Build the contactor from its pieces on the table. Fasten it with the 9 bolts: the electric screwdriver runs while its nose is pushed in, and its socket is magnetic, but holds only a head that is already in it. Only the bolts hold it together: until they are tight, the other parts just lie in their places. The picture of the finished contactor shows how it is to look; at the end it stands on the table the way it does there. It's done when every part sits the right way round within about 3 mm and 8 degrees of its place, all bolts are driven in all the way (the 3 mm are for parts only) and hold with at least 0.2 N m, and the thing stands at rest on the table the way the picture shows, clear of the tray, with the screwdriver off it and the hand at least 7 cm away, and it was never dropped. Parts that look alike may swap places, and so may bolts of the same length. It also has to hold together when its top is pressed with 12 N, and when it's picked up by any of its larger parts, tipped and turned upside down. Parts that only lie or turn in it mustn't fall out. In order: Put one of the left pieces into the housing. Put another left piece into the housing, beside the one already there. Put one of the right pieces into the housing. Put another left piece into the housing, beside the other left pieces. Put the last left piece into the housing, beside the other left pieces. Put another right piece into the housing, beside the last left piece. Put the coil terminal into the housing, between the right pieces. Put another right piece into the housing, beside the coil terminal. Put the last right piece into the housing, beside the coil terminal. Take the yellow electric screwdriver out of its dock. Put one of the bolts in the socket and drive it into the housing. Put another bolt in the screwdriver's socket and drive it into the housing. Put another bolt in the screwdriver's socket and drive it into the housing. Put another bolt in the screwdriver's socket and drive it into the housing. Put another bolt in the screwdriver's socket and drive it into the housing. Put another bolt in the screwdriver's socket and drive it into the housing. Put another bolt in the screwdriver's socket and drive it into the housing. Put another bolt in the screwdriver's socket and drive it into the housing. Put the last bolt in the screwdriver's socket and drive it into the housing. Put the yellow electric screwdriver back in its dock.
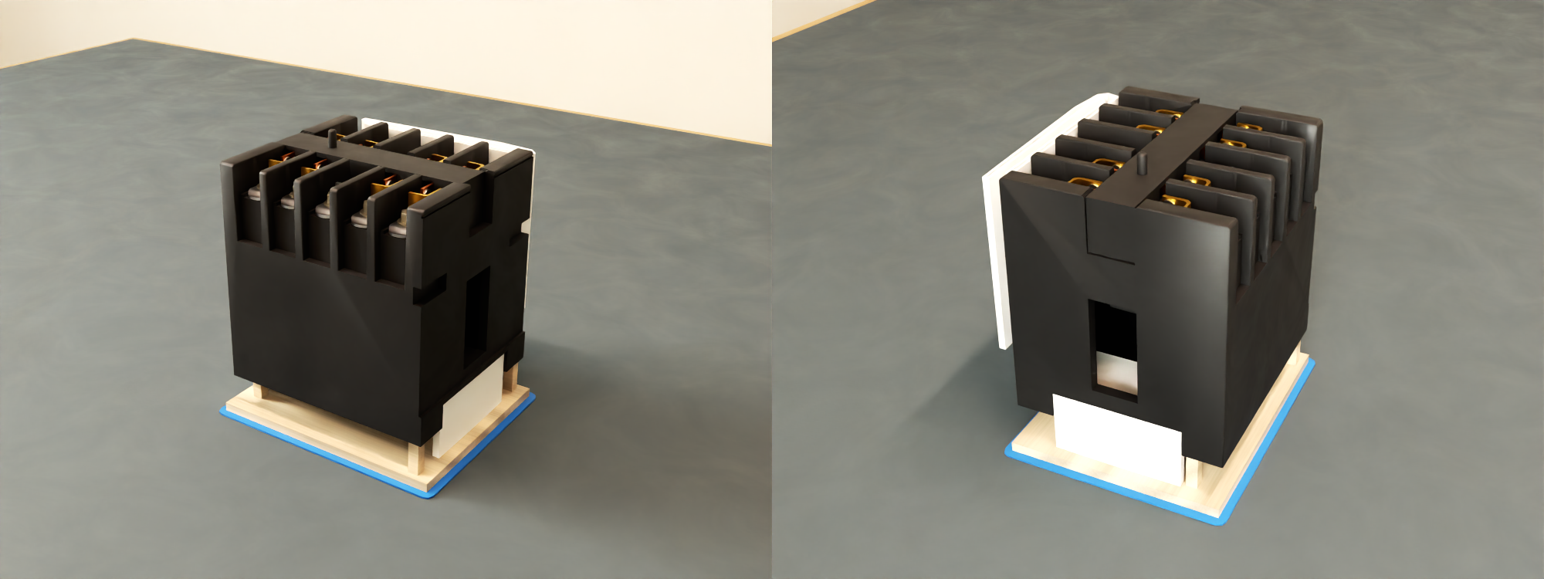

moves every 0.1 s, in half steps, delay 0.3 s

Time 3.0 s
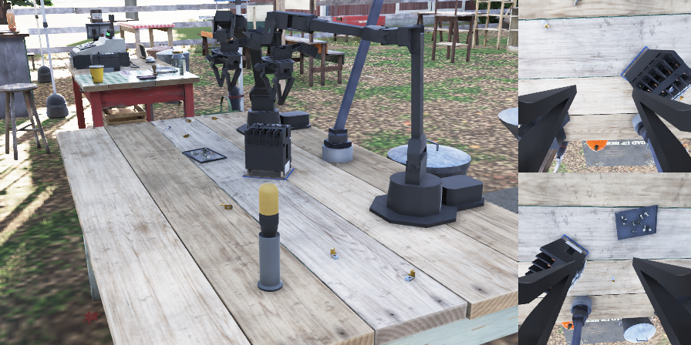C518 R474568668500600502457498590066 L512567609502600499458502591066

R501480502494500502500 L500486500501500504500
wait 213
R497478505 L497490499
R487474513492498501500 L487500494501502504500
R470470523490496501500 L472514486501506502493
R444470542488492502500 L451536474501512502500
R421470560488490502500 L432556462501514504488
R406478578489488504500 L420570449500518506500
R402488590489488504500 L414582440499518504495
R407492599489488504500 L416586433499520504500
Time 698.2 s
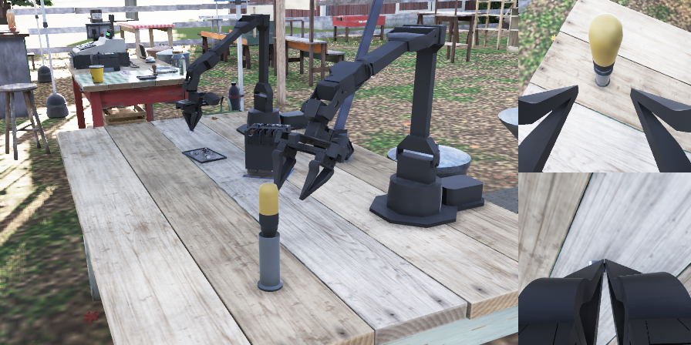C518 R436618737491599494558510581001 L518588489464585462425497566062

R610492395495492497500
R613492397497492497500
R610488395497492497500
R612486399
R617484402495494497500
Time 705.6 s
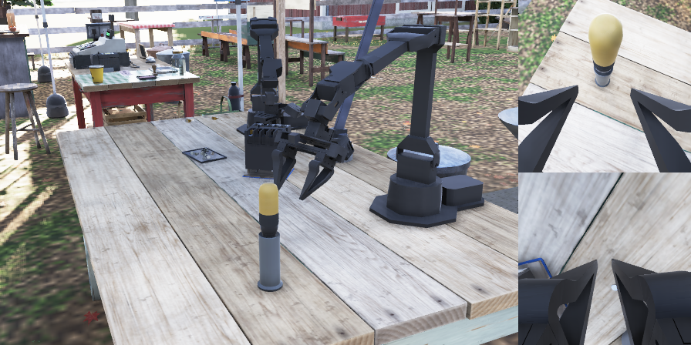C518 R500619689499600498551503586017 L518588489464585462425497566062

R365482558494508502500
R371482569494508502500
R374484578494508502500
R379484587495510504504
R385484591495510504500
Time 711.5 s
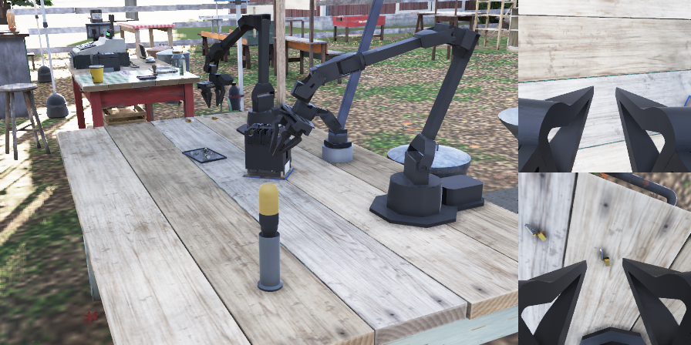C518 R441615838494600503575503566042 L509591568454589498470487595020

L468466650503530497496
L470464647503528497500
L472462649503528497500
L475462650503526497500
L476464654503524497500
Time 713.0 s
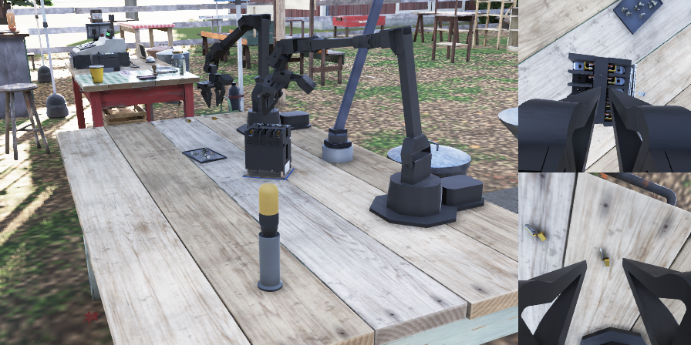C518 R441615838494600503575503566042 L504584653474595519519485597010

L542536617496514493500
L540562599490512491500
L535588579486510490500
L532602565484508489500
L531610553484506489500
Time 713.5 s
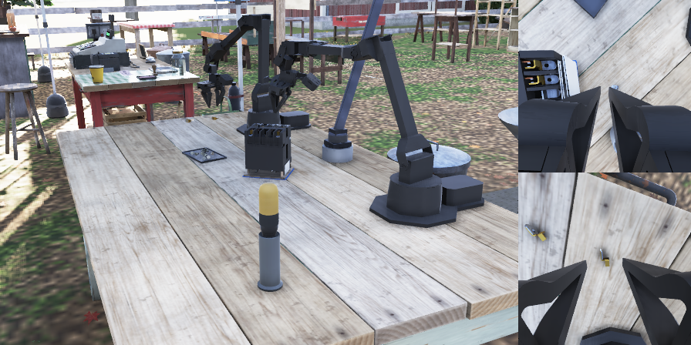C518 R441615838494600503575503566042 L512591677481597518529488595010

R494490508 L530608545484506489500
L525590536487504492500
L520562529492504494500
L511530521
hold
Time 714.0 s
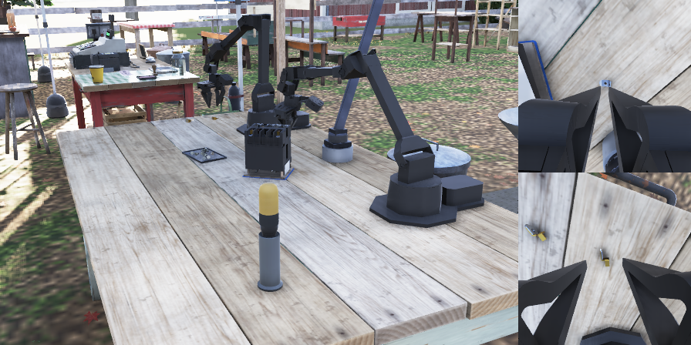C518 R441615838494600503575503566042 L519616686492600504533499594010

hold
L498480513505500503500
hold
hold
hold
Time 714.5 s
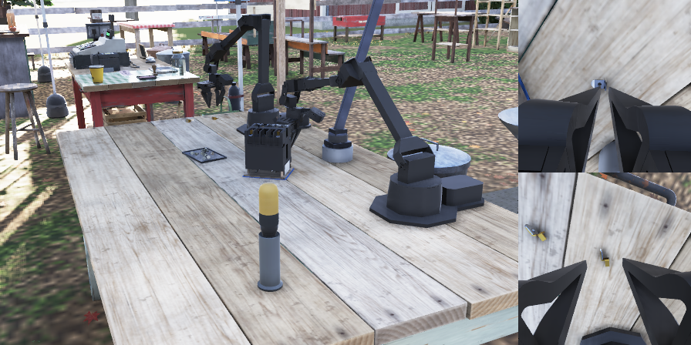C518 R441615838494600503575503566042 L521623687494600501534501594010

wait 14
L498478511
L496482512
L492486513506502504500
L491494516
L491498516506504504500
L491504511503504503500
L494506508
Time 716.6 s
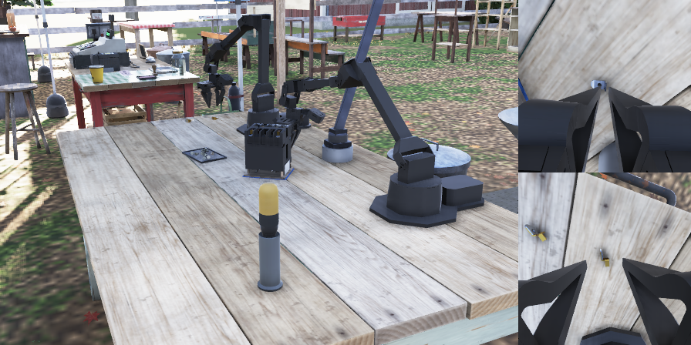C518 R441615838494600503575503566042 L520624687494600500534502594010

L494502506
L494496506
hold
L497492503
hold
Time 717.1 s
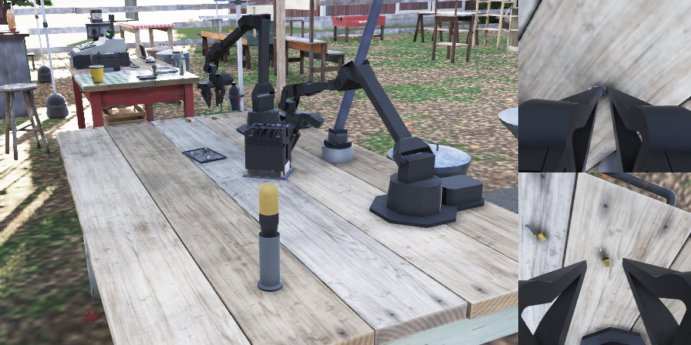C518 R441615838494600503575503566042 L520627688494600501536501593010

hold
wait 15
L497488503503500501491
hold
L495486504
hold
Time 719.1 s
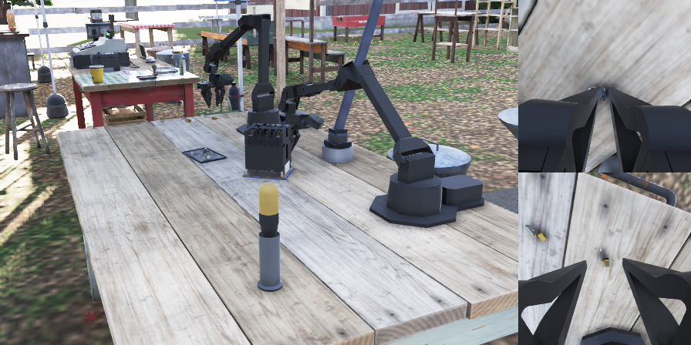C518 R441615838494600503575503566042 L520628688494600501536502593010

hold
hold
hold
hold
hold
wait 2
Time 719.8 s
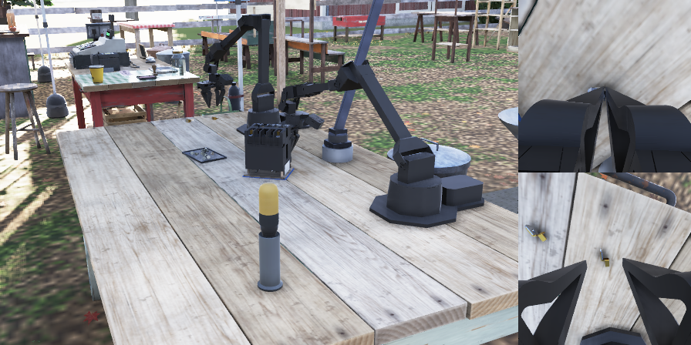C518 R441615838494600503575503566042 L520628688494600500536502593001

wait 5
L492466507506502504500
L487436511511502507500
L482408508513500508500
L475378502516498509500
L465354489518496511500
L456342470518494511500
L453336455519492513500
L456334443519492513500
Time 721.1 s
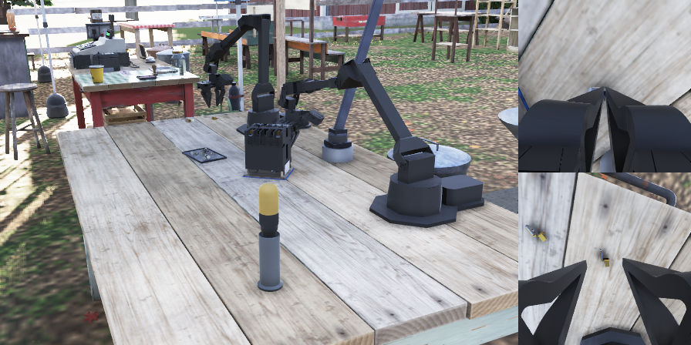C518 R441615838494600503575503566042 L519621687493600502536500593001

L461336435519492513500
L468342429517494513500
L469358415514492510500
L469380403509490508500
L466410387503488503500
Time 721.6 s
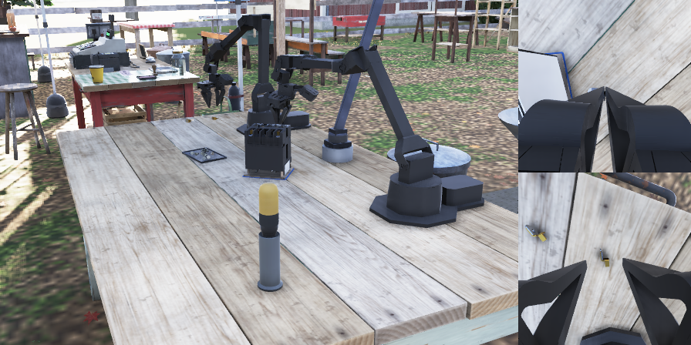C518 R441615838494600503575503566042 L511596677487599510531494595001

L462436376497486499500
L465462370494486494500
L470482373490486489500
L481500393489488487500
L490514419489492487500
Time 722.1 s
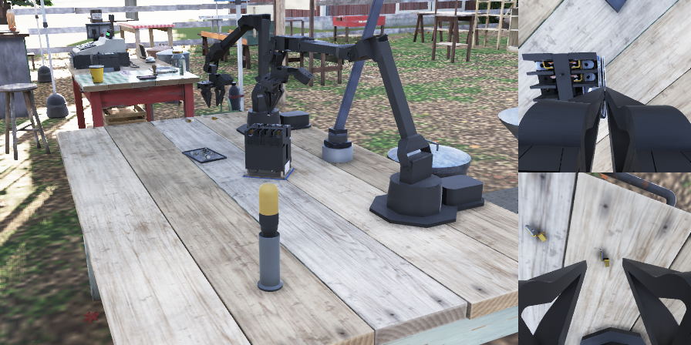C518 R441615838494600503575503566042 L505585656488599508524496597001

L499512452495496491500
L502500476499498496500
hold
hold
hold
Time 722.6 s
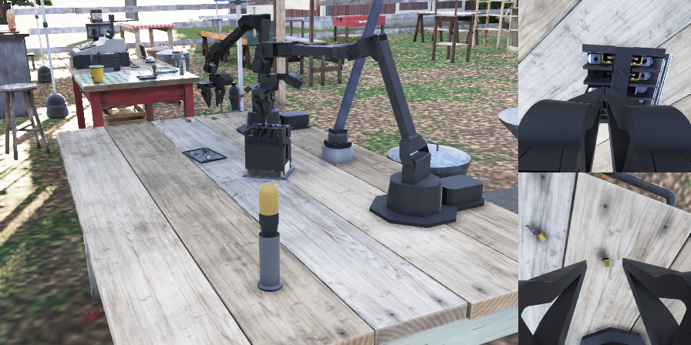C518 R441615838494600503575503566042 L502590641497600499518501598001

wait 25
L500474500504502507500
L500470500
L502474499505502509500
L501482497
L502502499504502505500
L502518499501502504500
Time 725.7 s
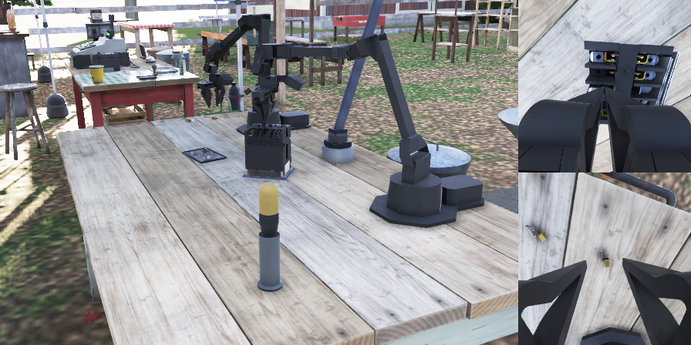C518 R441615838494600503575503566042 L502591641498600499518502598001

L502518499
L499516498501502502500
L500508500
L498502501
hold
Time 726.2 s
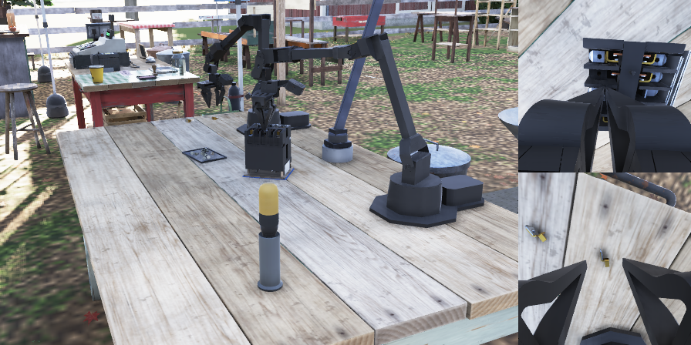C518 R441615838494600503575503566042 L502595640497600499518502598001

hold
hold
hold
hold
hold
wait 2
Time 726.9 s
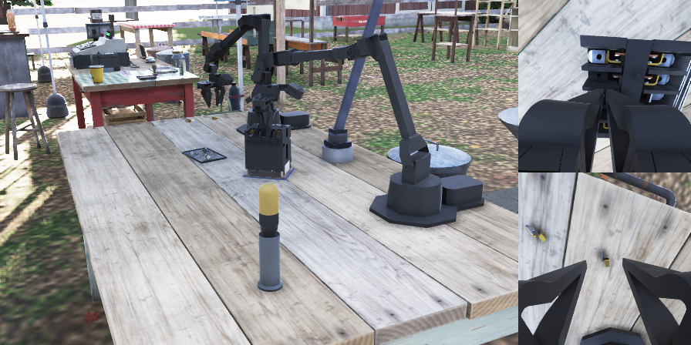C518 R441615838494600503575503566042 L502597640497600499518502598001

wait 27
L498490501503502503514
L498490501503502503508
hold
hold
hold
hold
hold
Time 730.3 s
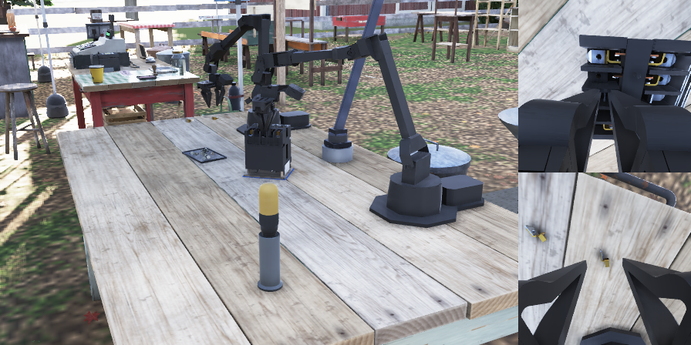C518 R441615838494600503575503566042 L502597640497600499519502598008

L496482501
L495472504504500505500
L495454504506500506500
L495434504507500508500
L495424504508500510500
L495424504
L495434504
L495446504
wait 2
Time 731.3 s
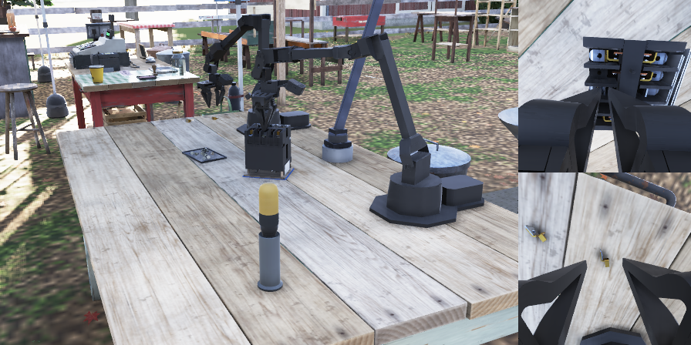C518 R441615838494600503575503566042 L503592640497600499519502598008

hold
hold
hold
hold
hold
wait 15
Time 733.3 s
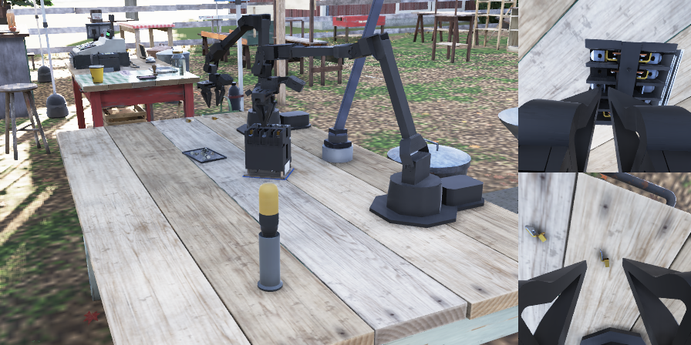C518 R441615838494600503575503566042 L502591640497600499519502598008

hold
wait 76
R496492506501506504500 L496462499
R497496505497520505500 L494454494507498508500
R499500504494542506500 L490446478508496510503
R501506504488572508500 L485440450508492510500
